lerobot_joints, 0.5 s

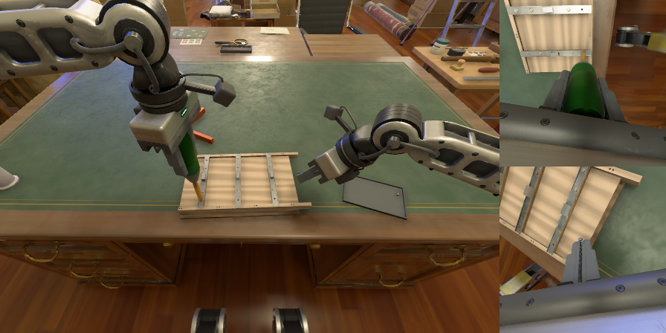R joints 53 57 -65 120 -106 63 19, 409 -127 79, 21 47 -86, 65 -72 -24, 2. L joints 98 39 -90 117 -83 91 -24, 371 116 181, 0 -1 -100, -98 21 0, 37. Torso joints 355. Base. Head 0 50. Camera 117 0 464, 64 0 -77, 0 -100 0
{"right_j1.pos": 53.1, "right_j2.pos": 56.5, "right_j3.pos": -65.4, "right_j4.pos": 120.0, "right_j5.pos": -106.2, "right_j6.pos": 62.8, "right_j7.pos": 19.4, "right_grip.pos": 1, "left_j1.pos": 97.6, "left_j2.pos": 39.1, "left_j3.pos": -90.4, "left_j4.pos": 116.8, "left_j5.pos": -82.6, "left_j6.pos": 91.0, "left_j7.pos": -24.4, "left_grip.pos": 34, "t1.pos": 355.3, "forward.pos": 0.0, "left.pos": 0.0, "turn_left.pos": 0.0, "pan.pos": -0.1, "tilt.pos": 50.0}

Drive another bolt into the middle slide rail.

{"right_j1.pos": 53.2, "right_j2.pos": 46.5, "right_j3.pos": -66.3, "right_j4.pos": 113.0, "right_j5.pos": -102.7, "right_j6.pos": 57.6, "right_j7.pos": -0.9, "right_grip.pos": 0, "left_j1.pos": 96.9, "left_j2.pos": 39.1, "left_j3.pos": -90.8, "left_j4.pos": 116.7, "left_j5.pos": -83.2, "left_j6.pos": 90.5, "left_j7.pos": -24.5, "left_grip.pos": 0, "t1.pos": 355.3, "forward.pos": 0.0, "left.pos": 0.0, "turn_left.pos": 0.0, "pan.pos": 0.0, "tilt.pos": 50.0}
